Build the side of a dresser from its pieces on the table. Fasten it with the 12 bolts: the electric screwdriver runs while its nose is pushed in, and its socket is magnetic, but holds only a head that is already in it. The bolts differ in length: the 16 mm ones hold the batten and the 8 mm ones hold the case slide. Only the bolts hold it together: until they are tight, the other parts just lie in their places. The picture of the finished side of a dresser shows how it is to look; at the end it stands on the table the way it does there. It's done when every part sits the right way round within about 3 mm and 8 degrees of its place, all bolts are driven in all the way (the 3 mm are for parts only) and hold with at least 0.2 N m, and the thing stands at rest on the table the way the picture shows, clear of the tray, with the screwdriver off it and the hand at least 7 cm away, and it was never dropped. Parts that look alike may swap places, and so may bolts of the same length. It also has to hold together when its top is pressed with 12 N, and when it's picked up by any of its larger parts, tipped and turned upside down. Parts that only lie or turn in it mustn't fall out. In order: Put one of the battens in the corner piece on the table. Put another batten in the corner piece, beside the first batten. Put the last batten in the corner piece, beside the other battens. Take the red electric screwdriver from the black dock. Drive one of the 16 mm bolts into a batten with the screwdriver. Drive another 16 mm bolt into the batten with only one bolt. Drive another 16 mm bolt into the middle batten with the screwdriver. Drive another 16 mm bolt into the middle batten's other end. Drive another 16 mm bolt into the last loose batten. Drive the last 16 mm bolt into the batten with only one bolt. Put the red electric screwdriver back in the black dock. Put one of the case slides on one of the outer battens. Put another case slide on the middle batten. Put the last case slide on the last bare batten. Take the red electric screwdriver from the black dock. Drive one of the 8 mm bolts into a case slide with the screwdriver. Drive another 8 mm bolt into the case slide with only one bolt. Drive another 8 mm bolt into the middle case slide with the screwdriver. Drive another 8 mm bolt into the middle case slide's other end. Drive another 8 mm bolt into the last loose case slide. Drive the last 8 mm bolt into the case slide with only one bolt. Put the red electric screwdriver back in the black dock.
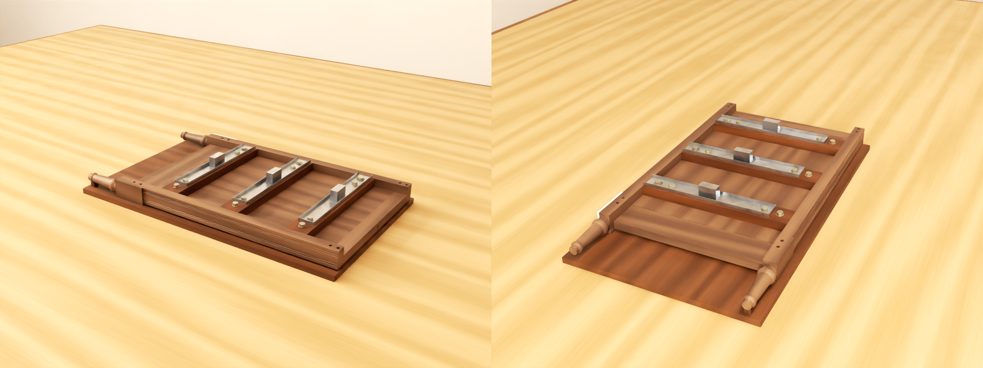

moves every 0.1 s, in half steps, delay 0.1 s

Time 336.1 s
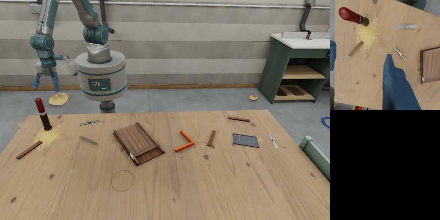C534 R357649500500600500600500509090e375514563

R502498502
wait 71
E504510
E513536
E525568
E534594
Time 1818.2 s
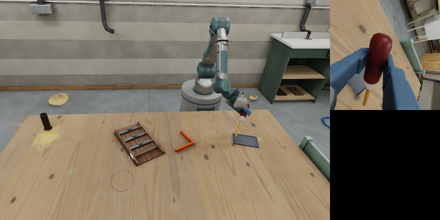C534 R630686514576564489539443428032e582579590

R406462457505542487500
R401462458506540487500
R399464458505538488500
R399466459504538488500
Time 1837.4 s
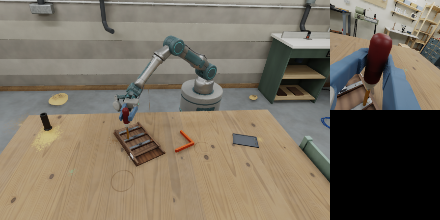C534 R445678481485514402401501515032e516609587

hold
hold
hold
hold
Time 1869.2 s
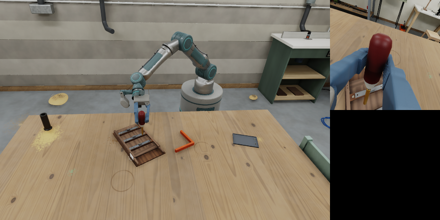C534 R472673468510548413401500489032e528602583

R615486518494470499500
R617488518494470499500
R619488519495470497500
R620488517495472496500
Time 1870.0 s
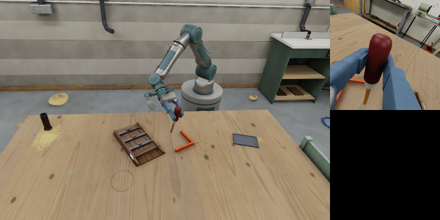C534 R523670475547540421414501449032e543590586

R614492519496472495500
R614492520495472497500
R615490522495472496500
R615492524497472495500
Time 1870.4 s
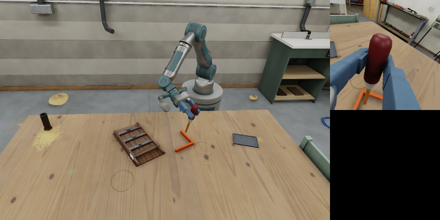C534 R547669478562536431426500433032e549587586

R613492526497472495500
R613494525497472494500
R614496523496470496500
R616498523498470494500
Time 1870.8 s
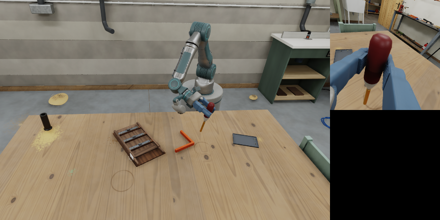C534 R567668482574533442438501422032e554586585

R615500524498472494500
R615500524497472495500
R615502524497470495500
R613502521499470494500
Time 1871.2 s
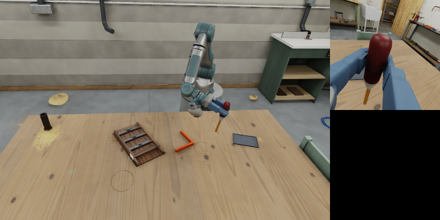C534 R591668486586529457455500411032e561586581

R611500520499470494500
R610502520498468494500
R608502519498468494500
R607506518500468494500
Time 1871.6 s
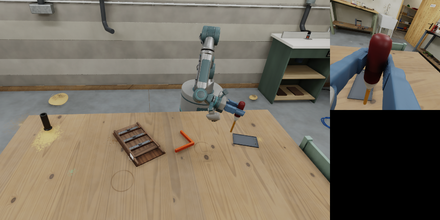C534 R617669490595524479479501402032e570590573

R606510517500468492500
R605514519501466492500
R603516519499466492500
R589518518500468492500
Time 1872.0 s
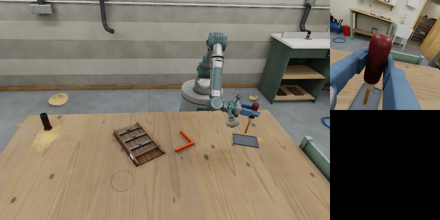C534 R639672494598519503503501400032e579597563

R572524516500470494500
R551526512500478496500
R533526509500488498500
R517518505
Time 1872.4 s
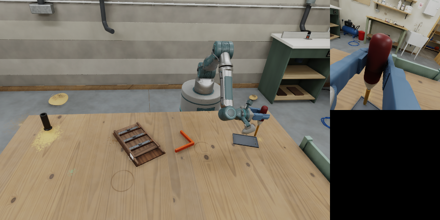C534 R651678496597516519519501402032e585605556

R506508503
hold
hold
R500496502
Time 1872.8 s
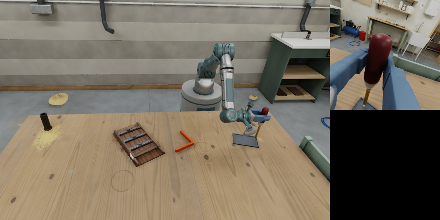C534 R652680496597516519519501402032e586606555

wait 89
R498500502
R496508501502500500500
R496514499
R498514500
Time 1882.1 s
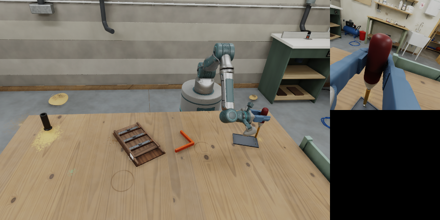C534 R651681496597516519519501402032e586607555

R500510502
R499504504
R500502502
hold
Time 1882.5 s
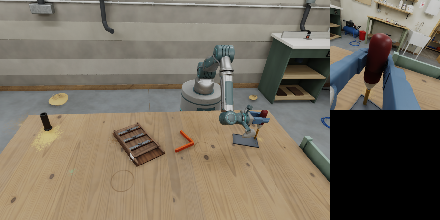C534 R651683496597516519519501402032e586609553

R496500497
R492502490500502500500
R485502481498504500500
R482502476498504500500
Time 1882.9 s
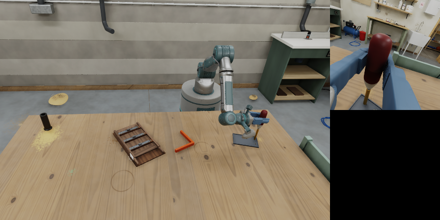C534 R650684494597515518518502402032e585610552

R480500472498504500500
R481500470498506502500
R482502471
R486502474
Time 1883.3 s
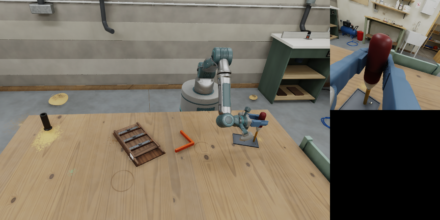C534 R646684488598515515515502401032e583613550

R491502477500502500500
R495500479
R498500484
R499500492
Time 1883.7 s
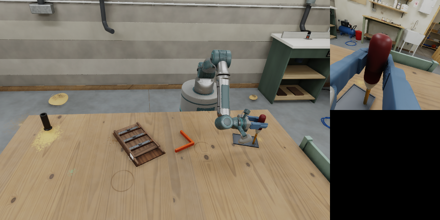C534 R644684483598515515514503401032e582616548

hold
hold
R500498502
R500494500
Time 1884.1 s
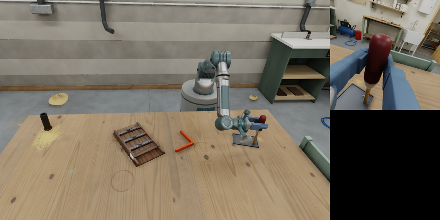C534 R644684482598515514514503401032e582616548

R500490500
R500486500
R505484507497498504500
R513486512495494509500
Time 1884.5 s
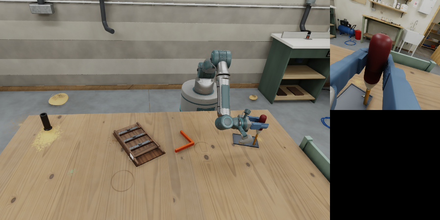C534 R645682482598516515515501401032e582614549

R522492519492488515500
R530498527487480520500
R537504540483474527500
R542508549477470534500
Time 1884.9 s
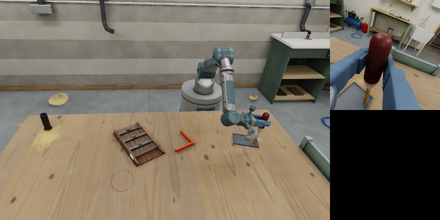C534 R650682488592531525528495404032e587611552

R539514558474466536500
R532520563472462534500
R521526565473460531500
R512528566470460529500
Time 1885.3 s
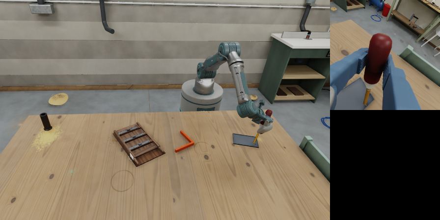C534 R657686498575555537551488415032e594605556

R503532566470460528500
R495536564470458527500
R487542560469456526500
R481544558470456524500
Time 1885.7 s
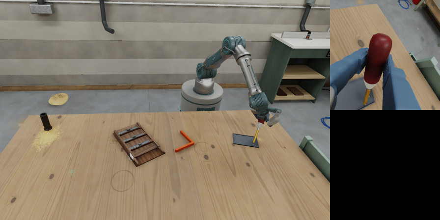C534 R657696513547579540579484441032e603597566

R476542552471460522500
R473536541476464517500
R474528530481472514500
R478522518487478509500
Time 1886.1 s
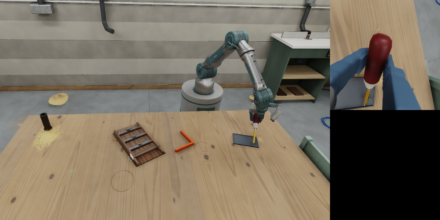C534 R652705522526590534593486466032e607592573

R483514512492486506500
hold
hold
R498496501498500501500
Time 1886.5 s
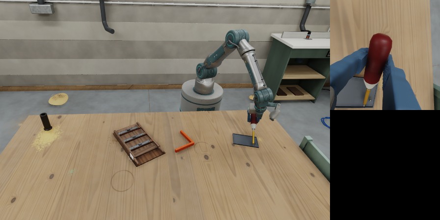C534 R651707523522592533595487473032e607592574

hold
hold
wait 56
R501498502498502501500
R503500501498504501500
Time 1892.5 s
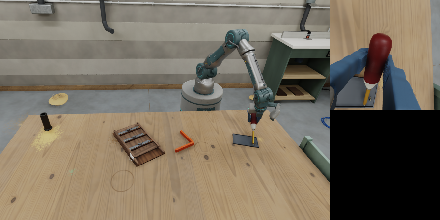C534 R651707523522592532595487472032e607592574

hold
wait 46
R498496501
R499498498500502500500
R501498497
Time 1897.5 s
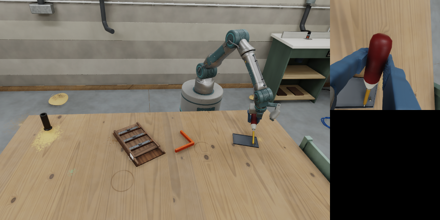C534 R651708523522592531595487471032e608592574

R499498498
R497496499
R497496497
R497494497
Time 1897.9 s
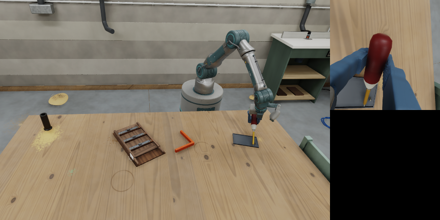C534 R651708522522592531595487470032e608592573

R497496497
R497496497
hold
R497494499499498503500
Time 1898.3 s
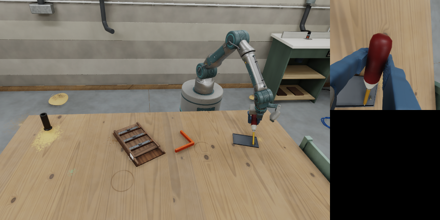C534 R651708522522592531595487470032e608593573

R496496500500494511500
R494498502503490518500
R495500504505488519500
R497498503502492514500
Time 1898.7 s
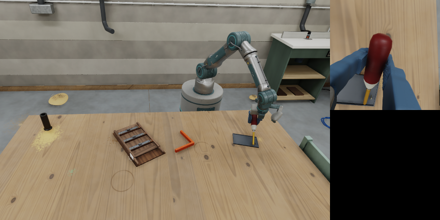C534 R650708522511593535597498476032e611595572

R500496500497504497500
R502492500495512479500
R502490499494516470500
R503490497493518471500
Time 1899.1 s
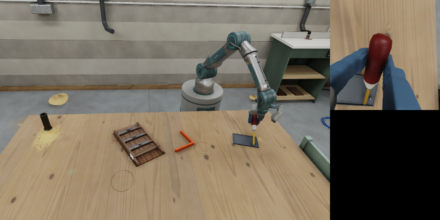C534 R651708521519593532596490472032e609594572

R503490497494516474500
R500492500497510484500
R497496502502498503500
R496498505505488520500
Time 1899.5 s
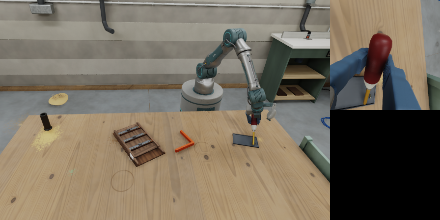C534 R651707521535590527590475464032e604590574

R496500505507484528500
R494500505503486525500
R495498504502492514500
R497494503
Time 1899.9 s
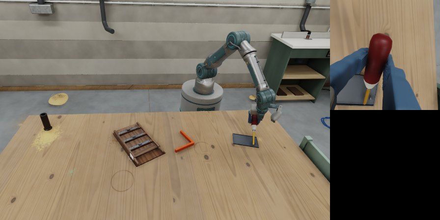C534 R651708522517593533596492473032e609593572

R499490504
R501488508
R499486511
R499484509
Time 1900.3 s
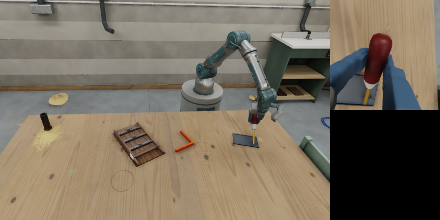C534 R651707523516593533596493473032e609593574

R499482504
R499484503
R499488503
hold
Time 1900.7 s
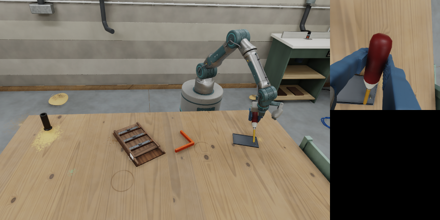C534 R651705523516593533596493473032e609592575

hold
hold
hold
hold
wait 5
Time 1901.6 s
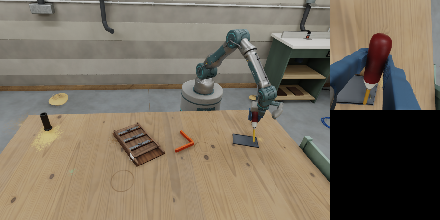C534 R651705524516593533596493473032e609592575

hold
hold
hold
hold
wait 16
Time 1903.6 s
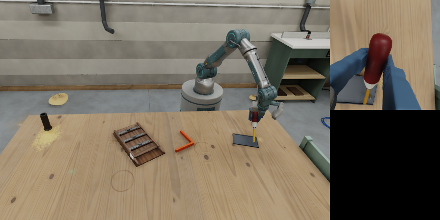C534 R651705524516593533596493473032e609592575

hold
hold
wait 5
R494488500
R489474499500502500500
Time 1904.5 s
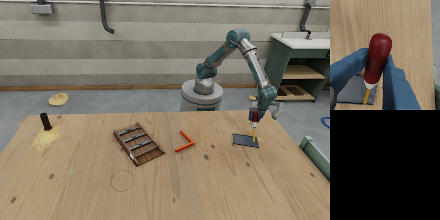C534 R651704524516593533596493473032e609591575

R483458493503512495500
R479446482505528490500
R469440469508542486500
R455438459510548484500
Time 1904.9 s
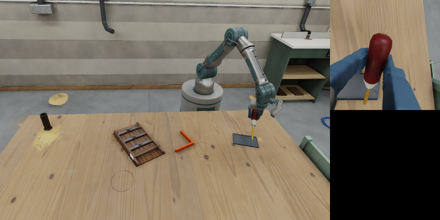C534 R649698522522592533593490464032e605589576

R441442454511548482500
R429446453509548481500
R421450453507546483500
R415456453507544484500
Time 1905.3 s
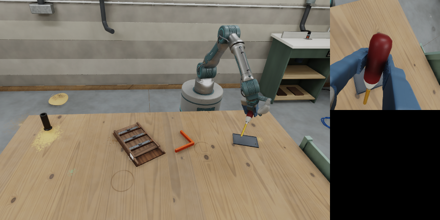C534 R635685511547584526569483430032e590586577

R414458454507544485500
R413462455505542484500
R411464459504538484500
R410468460502536486500
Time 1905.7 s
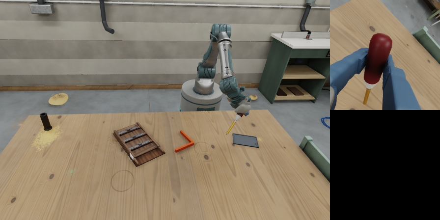C534 R619678502562577514545480413032e581585578

R409470463503536486500
R406472464504536487500
R403474466503534484500
R404476467502534484500
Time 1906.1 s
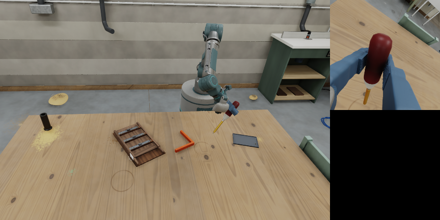C534 R597671492573569497515479403032e568586578

R403478467501534486500
R405480469500532486500
R403482471500532486500
R403482473499532486500
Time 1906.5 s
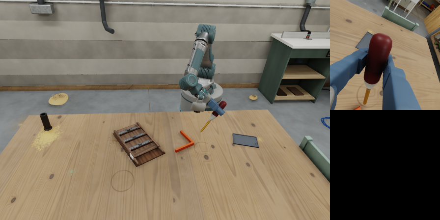C534 R576667485577560479489480403032e558589578

R401482474500532486500
R397486477499532486500
R395486479498532486500
R397486482497530486500
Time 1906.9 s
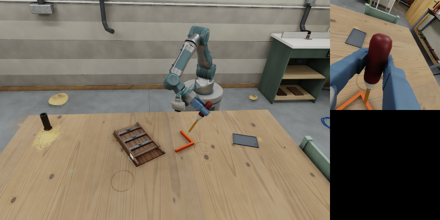C534 R557665480577552463468482407032e551591579

R397488485497530486500
R397492486497532484500
R396494487496532484500
R395494489495532484500
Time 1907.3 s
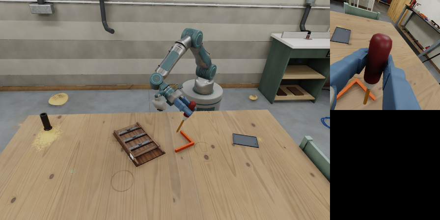C534 R532663476571542444444486418032e538596580

R395496492494532485500
R394496497493532485500
R394498501494534484500
R393502503493534484500
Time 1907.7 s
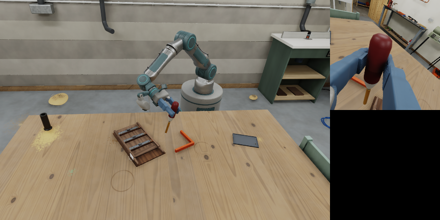C534 R509663474561531427426490434032e529601582

R395506504492534485500
R401512507492534484500
R414516510491532484500
R435522509493526489500
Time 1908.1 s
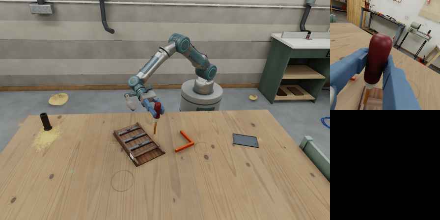C534 R489665474547522414413496452032e523605584

R457524506495516493500
R479526504497508497500
R490520503499504497500
hold
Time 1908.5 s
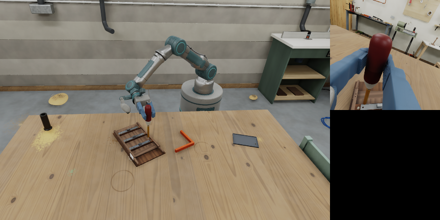C534 R478672475536515408407500464032e518610584

hold
hold
hold
hold
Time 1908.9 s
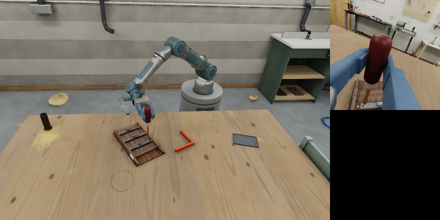C534 R478673475536515408407501464032e518610584

hold
hold
hold
hold
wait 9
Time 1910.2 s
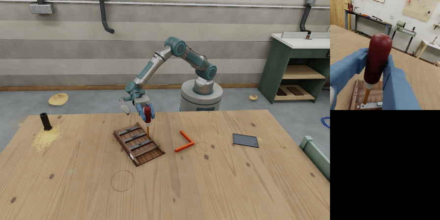C534 R478673475536515408407501464032e518610584

hold
hold
hold
hold
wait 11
